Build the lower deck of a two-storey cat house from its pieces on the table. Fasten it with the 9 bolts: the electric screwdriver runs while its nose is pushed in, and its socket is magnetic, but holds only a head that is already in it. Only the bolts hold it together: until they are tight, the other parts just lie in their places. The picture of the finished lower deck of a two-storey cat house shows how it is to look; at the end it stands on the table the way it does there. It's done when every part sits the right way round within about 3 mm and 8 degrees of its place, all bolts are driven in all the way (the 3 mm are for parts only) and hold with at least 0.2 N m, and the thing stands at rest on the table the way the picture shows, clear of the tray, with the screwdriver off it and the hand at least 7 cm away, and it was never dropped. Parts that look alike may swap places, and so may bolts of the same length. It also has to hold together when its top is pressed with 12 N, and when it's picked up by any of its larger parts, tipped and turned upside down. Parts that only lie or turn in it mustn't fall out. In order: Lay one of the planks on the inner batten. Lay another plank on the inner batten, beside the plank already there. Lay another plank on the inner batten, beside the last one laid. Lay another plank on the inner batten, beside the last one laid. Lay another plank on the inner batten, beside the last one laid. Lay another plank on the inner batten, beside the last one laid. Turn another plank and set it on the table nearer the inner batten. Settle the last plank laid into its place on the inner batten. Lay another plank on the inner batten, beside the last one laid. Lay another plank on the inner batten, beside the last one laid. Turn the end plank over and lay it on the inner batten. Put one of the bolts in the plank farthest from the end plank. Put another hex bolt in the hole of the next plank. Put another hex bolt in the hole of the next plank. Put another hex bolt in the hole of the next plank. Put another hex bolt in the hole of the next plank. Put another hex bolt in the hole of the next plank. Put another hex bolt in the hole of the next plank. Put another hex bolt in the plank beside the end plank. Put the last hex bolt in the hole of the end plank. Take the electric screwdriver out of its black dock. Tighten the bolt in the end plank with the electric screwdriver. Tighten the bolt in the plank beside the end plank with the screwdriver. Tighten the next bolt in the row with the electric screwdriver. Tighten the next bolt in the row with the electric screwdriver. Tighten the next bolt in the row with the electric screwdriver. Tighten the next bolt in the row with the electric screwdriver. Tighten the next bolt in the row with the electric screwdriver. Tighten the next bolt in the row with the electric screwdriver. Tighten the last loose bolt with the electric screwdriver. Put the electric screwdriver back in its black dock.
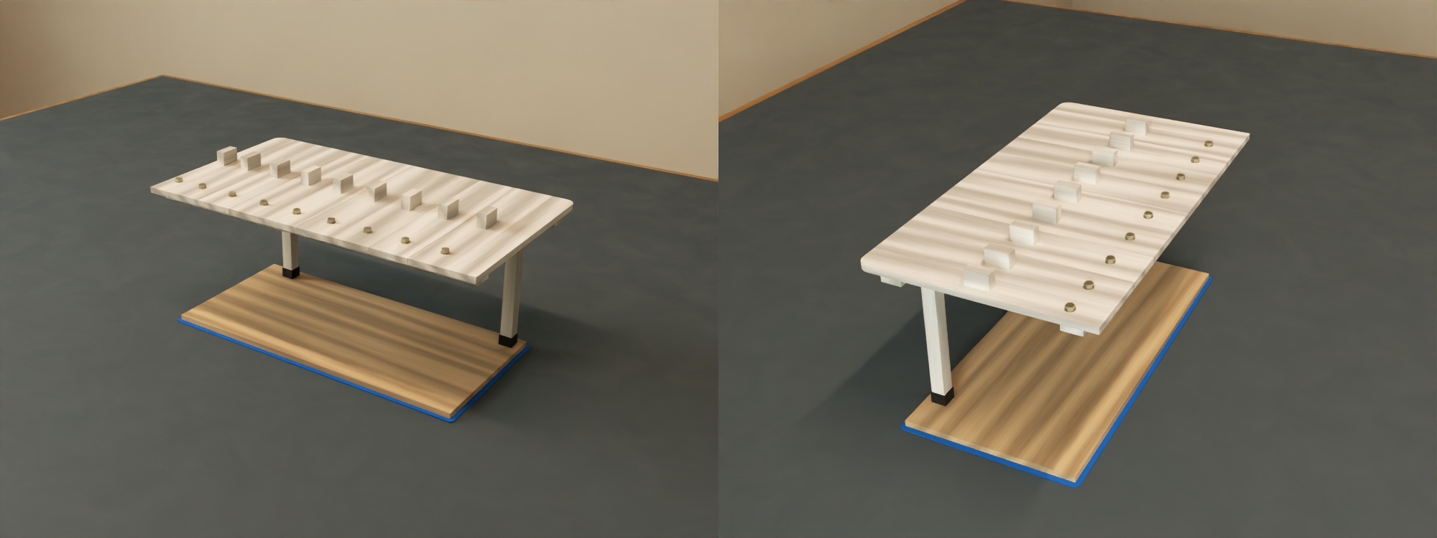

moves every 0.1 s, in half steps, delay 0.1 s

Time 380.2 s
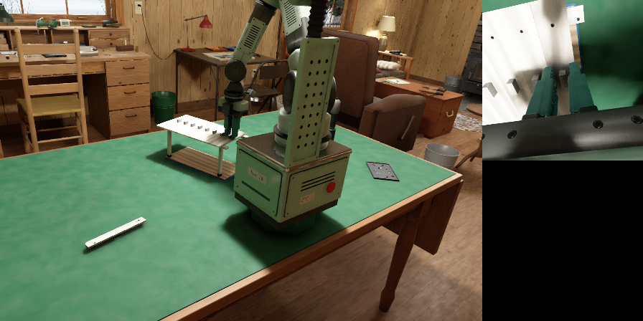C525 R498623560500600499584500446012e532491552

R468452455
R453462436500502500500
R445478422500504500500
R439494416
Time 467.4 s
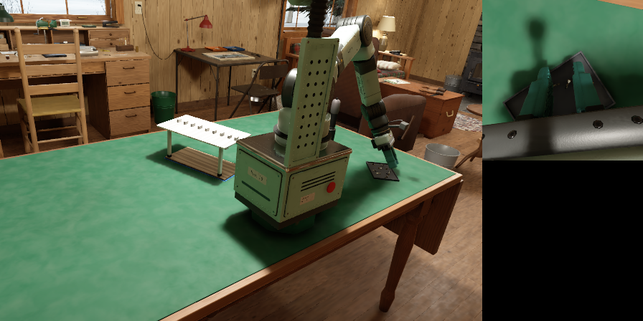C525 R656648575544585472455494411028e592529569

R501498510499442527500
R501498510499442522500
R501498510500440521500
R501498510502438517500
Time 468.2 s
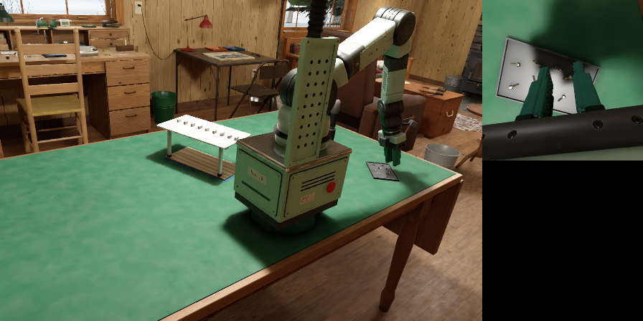C525 R656647579529596502538490408028e614521544

R499498511509438505500
R501498510510438503500
R503500511512440500500
R503504511512450500500
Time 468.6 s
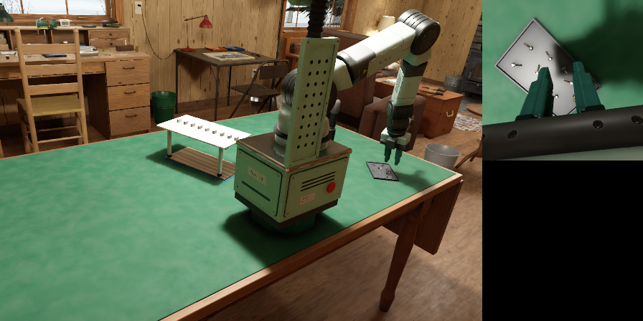C525 R656646581518596520580498440028e624523528

R504508509508464498500
R504514505505482498500e521530470
R500514504
R500508500500500500500
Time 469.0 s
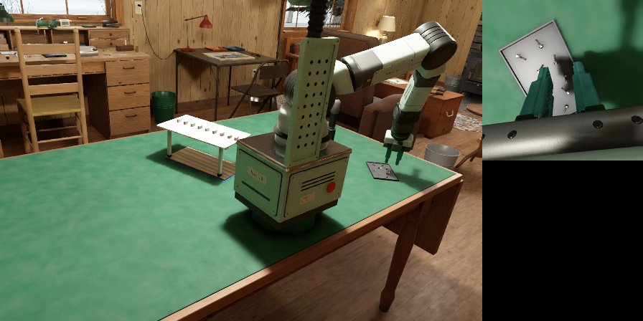C525 R657648583512595530593499464028e631530517

hold
hold
hold
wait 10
R500506500500500500483
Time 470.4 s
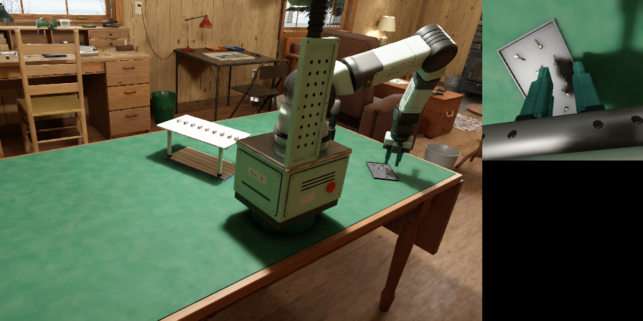C525 R657649583512595530593499464028e631531517

R502518501
R500526500500498500500
R500530500
R500526500
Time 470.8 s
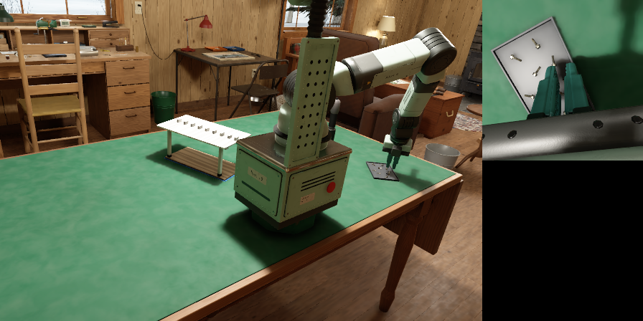C525 R657653583512595530593499464011e632533518

R500520500
R500510500
R500504500
hold
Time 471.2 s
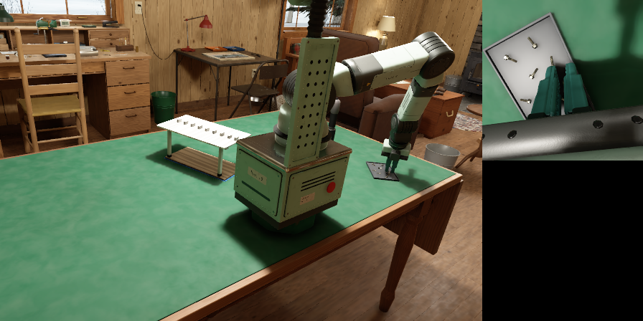C525 R657657583512595530593499465011e632536519

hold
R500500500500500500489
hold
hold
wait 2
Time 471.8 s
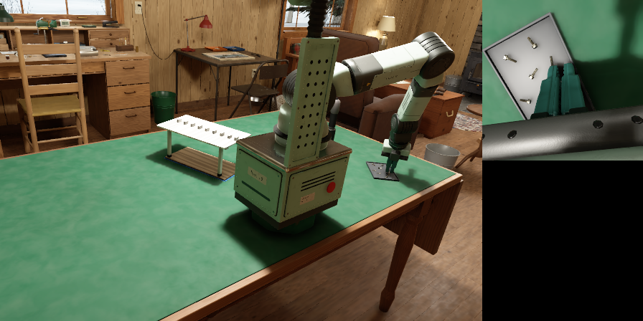C525 R657657583512595530593499465006e632536520

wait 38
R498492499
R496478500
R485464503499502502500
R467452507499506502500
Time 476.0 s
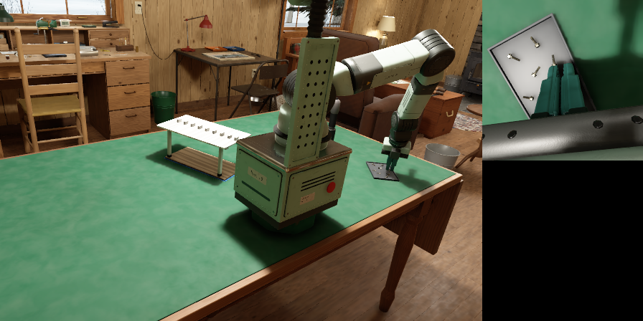C525 R657655583512595530593499464006e632535519

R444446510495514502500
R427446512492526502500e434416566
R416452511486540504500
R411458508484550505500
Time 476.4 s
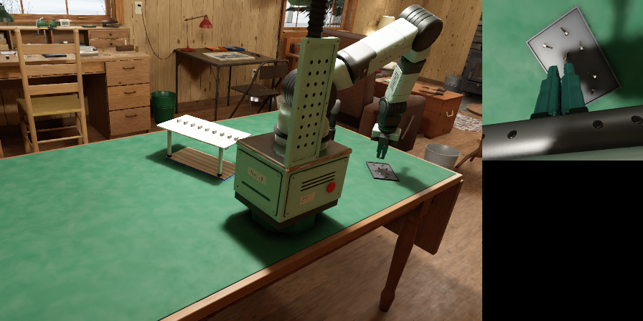C525 R644642585515596525587499451007e622520527

R409464507482558504500
R414470507480560503500
R408472509480562503500
R405476507478560502500
